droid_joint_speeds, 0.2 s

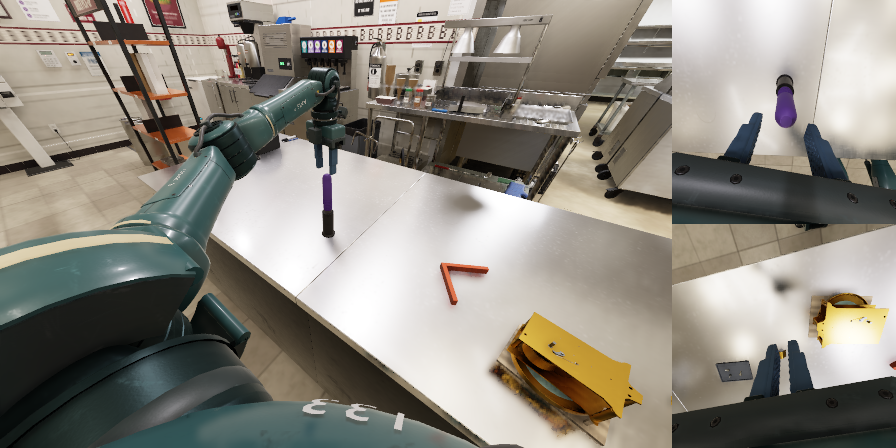R joints 108 65 -93 101 -80 102 -143, 439 -341 265, 0 0 -100, 0 100 0, 11. L joints 95 46 -76 46 -99 105 -10, 569 458 255, 0 0 -100, -17 -99 0, 50. Torso joints 346. Base. Head 38 38. Camera 97 53 527, 62 49 -62, 62 -79 0

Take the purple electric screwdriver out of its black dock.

[0.00, 0.00, 0.00, 0.00, 0.00, 0.00, 0.00, 0.90, -0.01, -0.01, 0.00, 0.00, 0.00, -0.01, 0.01, 0.55, 0.000, 0.000, 0.000, 0.00, 0.00, 0.00]
